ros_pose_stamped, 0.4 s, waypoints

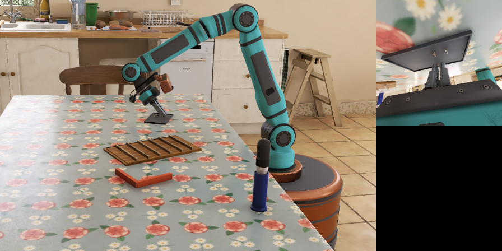R 606 -224 785, -37 55 -75, -83 -55 0, 6. Base. Camera 1953 1412 1395, -65 -70 -30, -74 67 3
pose: {position: {x: 0.6056, y: -0.2237, z: 0.7853}, orientation: {x: -0.824, y: 0.443, z: 0.312, w: 0.167}}
gripper: {position: 0.0061}
base: {forward: 0.0000, left: 0.0000, turn_left: 0.000}

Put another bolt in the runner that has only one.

pose: {position: {x: 0.6760, y: -0.1018, z: 0.8174}, orientation: {x: -0.815, y: 0.564, z: 0.108, w: 0.073}}
gripper: {position: 0.0044}
base: {forward: -0.0001, left: -0.0001, turn_left: 0.000}
